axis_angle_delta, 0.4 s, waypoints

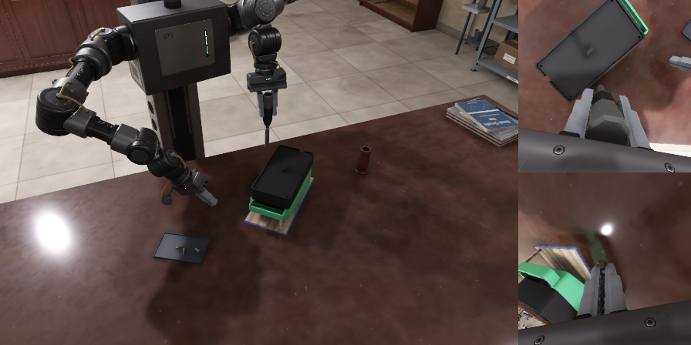R 588 -159 60, 31 53 -79, -75 -37 -54, 4. L 561 69 302, 22 -8 -97, -32 -95 0, 29. Base. Camera 1420 -508 922, -65 41 -64, 54 84 0

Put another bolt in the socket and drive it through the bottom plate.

right position: -2.1 2.0 0.3; rotation: -0.04 -0.72 0.69 30.0; gripper: 0.0
left position: -1.8 -3.3 -1.5; rotation: -0.03 0.04 -1.00 4.1; gripper: 0.0
base: 0.0 0.0 0.0
